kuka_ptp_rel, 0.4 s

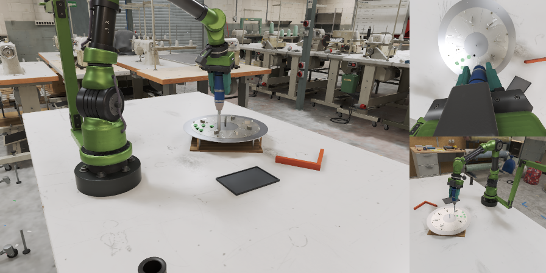R joints -39 8 -38 110 1 60 -56, 403 56 200, 23 15 -96, 54 -84 0, 38. Camera -172 -743 401, 51 79 -35, 84 -54 1

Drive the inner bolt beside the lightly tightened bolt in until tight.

PTP_REL {A1 0.29, A2 0.47, A3 0.15, A4 0.71, A5 0.99, A6 -1.19, A7 -0.32}
GRIP(0.5)
